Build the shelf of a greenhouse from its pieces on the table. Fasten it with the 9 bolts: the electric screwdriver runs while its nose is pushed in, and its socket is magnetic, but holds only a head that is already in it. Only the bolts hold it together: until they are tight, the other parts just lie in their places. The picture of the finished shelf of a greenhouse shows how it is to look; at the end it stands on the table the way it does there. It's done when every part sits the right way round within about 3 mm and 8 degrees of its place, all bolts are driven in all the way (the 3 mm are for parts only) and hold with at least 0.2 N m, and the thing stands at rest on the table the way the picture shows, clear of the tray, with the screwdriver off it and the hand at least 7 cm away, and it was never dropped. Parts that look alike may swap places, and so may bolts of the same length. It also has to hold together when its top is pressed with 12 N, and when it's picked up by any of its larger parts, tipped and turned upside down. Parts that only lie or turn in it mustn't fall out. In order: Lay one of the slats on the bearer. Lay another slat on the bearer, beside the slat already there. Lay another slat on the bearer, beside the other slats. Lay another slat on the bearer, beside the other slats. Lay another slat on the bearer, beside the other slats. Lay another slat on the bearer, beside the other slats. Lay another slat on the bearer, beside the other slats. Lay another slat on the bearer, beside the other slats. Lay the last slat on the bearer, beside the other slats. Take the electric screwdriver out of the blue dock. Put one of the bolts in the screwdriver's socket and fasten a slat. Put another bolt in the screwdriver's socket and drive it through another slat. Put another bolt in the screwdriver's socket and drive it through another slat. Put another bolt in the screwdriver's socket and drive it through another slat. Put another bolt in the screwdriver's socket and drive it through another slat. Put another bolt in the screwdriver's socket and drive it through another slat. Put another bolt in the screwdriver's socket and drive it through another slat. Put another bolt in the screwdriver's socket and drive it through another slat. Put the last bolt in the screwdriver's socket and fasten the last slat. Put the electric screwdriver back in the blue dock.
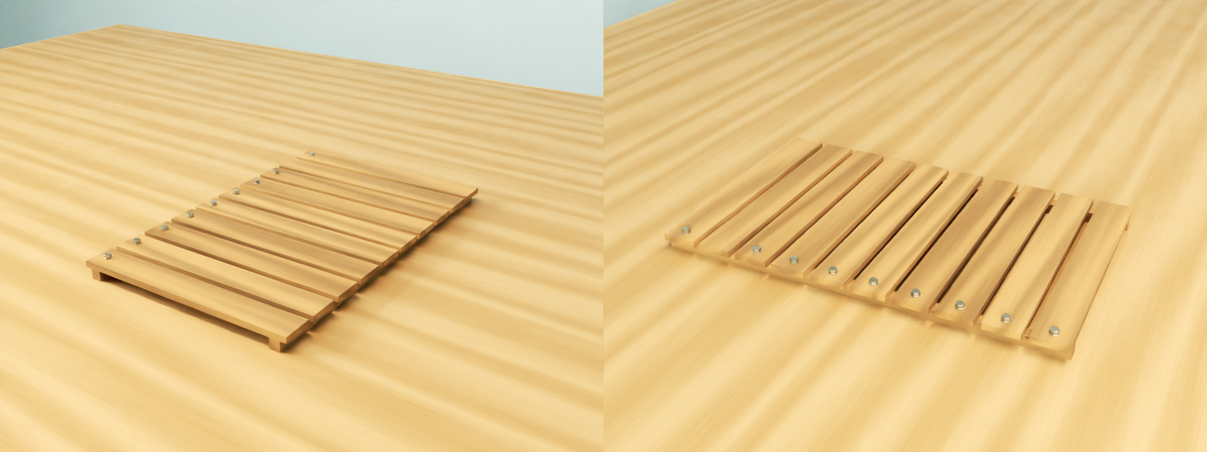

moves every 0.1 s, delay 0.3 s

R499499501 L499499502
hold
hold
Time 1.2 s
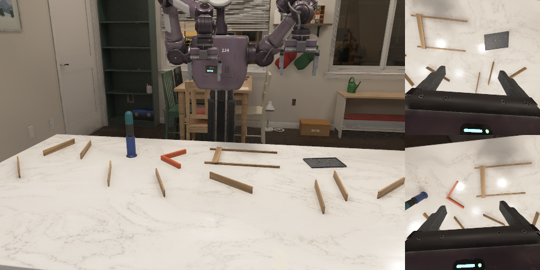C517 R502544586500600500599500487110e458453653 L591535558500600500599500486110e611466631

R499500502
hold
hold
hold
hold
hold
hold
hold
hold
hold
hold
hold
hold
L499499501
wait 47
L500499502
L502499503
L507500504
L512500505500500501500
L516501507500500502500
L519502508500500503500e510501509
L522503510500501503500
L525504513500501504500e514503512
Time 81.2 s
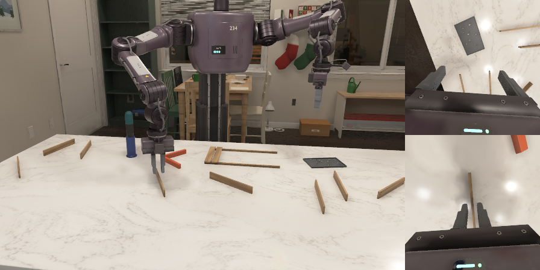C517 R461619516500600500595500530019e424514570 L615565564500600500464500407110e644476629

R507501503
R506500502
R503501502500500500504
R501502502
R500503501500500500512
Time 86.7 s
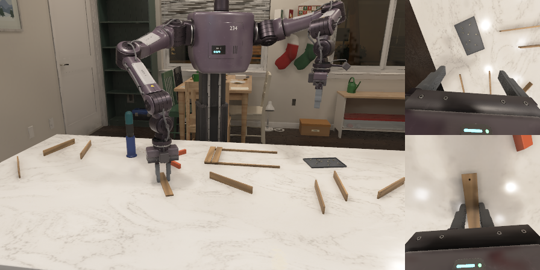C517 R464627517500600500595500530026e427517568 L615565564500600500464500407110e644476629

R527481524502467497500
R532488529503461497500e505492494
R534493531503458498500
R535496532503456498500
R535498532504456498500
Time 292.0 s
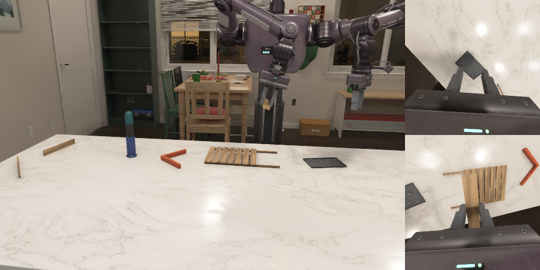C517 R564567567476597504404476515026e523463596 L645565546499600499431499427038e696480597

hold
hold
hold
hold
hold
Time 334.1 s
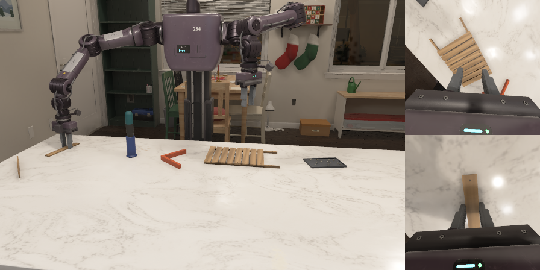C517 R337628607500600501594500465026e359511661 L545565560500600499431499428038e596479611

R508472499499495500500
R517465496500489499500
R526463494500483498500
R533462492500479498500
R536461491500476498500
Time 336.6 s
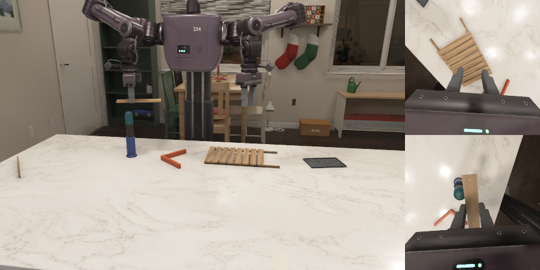C517 R424567588498599517488483598026e380470628 L545565560500600500431499428038e596479611

R546499487501466502500
R540504489501470501500
R531512492501477501500e543504487
R519521495501486500500
R508529498500494500500e513522488
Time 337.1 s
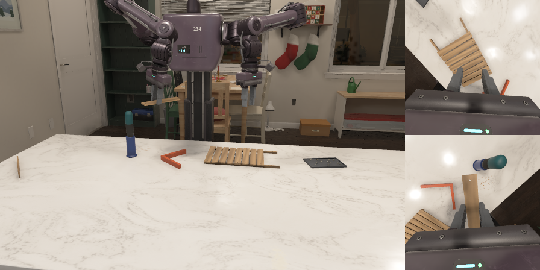C517 R453567580483597515427477564026e410463612 L545565560499600499431499428038e596479611

R501534501
R498535502
R499535501
R500535502
R500535502
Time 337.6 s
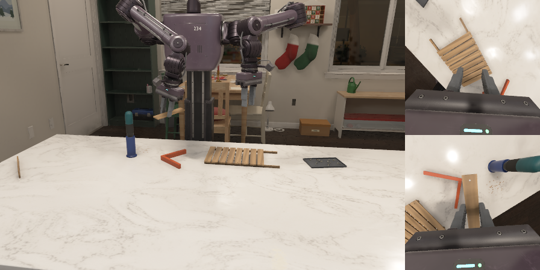C517 R461582578479597513417475550026e424471606 L545565560500600499431499428038e596478610

R498535501e502532494
R498535501
R499534501e503533497
R500528500
R500519501
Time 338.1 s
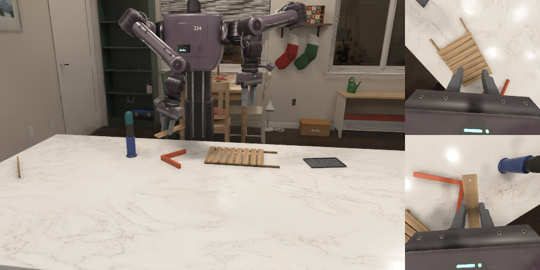C517 R460601578479597513417475550026e426486602 L545565560499600499431499428038e596478611

R499510501
R499504502
hold
hold
hold
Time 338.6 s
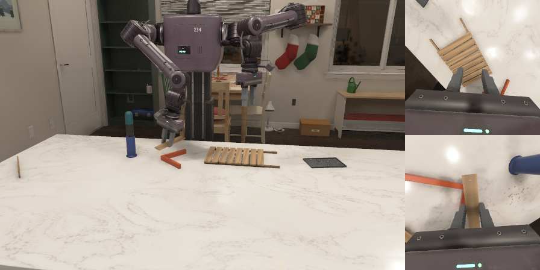C517 R460613577479597512417476550026e428497601 L545565560499600500431499428038e596479611

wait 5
B501504504
B502513510
B504523518
B505532526
B506539533
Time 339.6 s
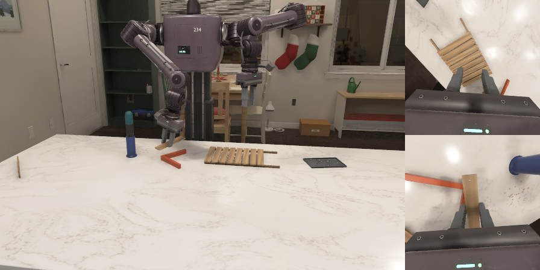C517 R461613577479597512416476549026e429497601 L546565560500600499431499427038e597479611

B507546538
B508551542
B508554545
B508555546
B508555546
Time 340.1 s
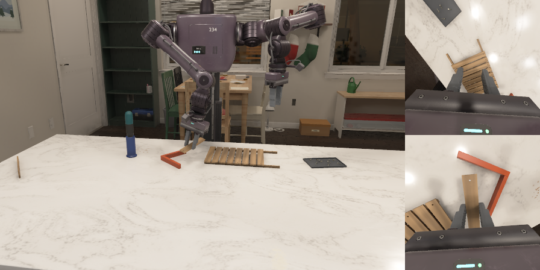C517 R491613570478597510412476540026e456497590 L577565561500600500439500420038e622479618

B508553544
B507549541
B506544536
B506537531
B505528524
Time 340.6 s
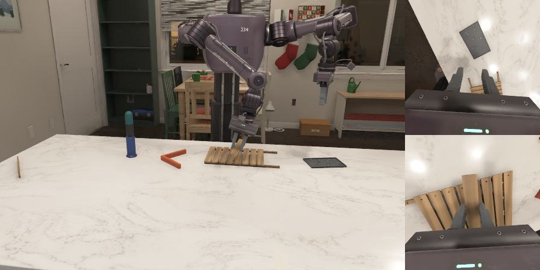C517 R540613564476597506406475525026e502497578 L627565571499600499454499411038e661479634

B503519516
B501510508
hold
hold
hold
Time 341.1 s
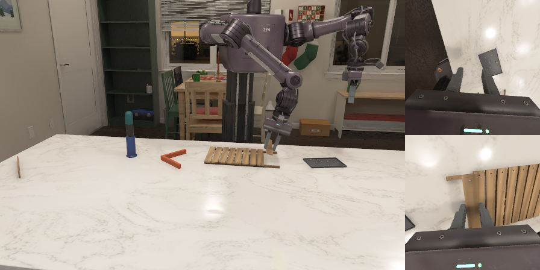C517 R571613565476597504404475514026e531497575 L656565581499600499464499407038e683479648

hold
hold
hold
hold
hold
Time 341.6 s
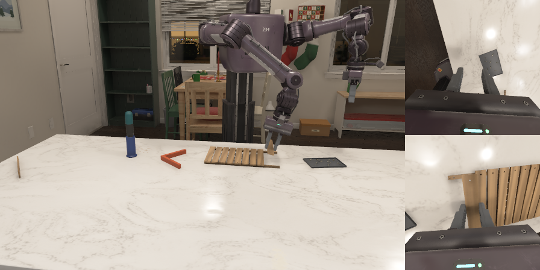C517 R571613565476597504404476514026e532497575 L656565582500600499464499407038e684479648

hold
hold
hold
hold
hold
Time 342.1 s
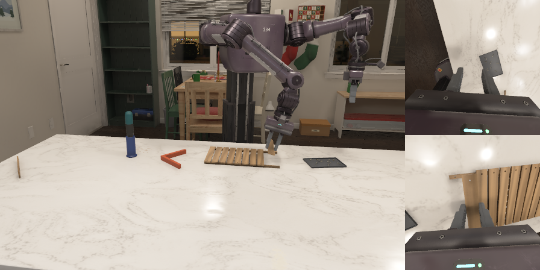C517 R572613566476597504404476514026e532497575 L657565582500600499464499407038e684479648

hold
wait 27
R498503501
R496510500e498515500
R494516499
R492519499
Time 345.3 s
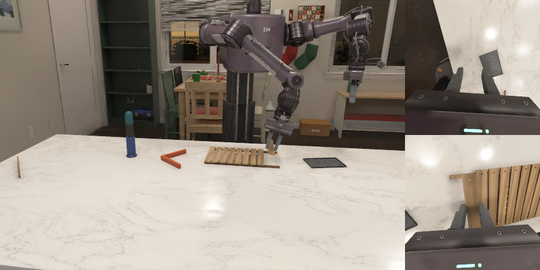C517 R572613566476597504404476514026e532497575 L657565582500600499464499407038e684479648

R494516500
R498511500
R500508501
R499505501e500510501
R499502501
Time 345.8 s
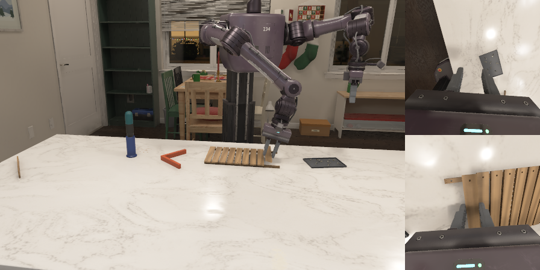C517 R569621565476597504404476514026e531504575 L657565582500600499464499407038e684479648

R498501501e498508501
R499501501
hold
R499501501
R498501501
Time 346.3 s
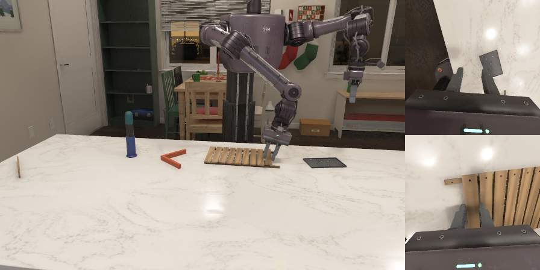C517 R570624565476597504404476514026e531508575 L657565582500600499464499407038e684479648

hold
hold
hold
hold
hold
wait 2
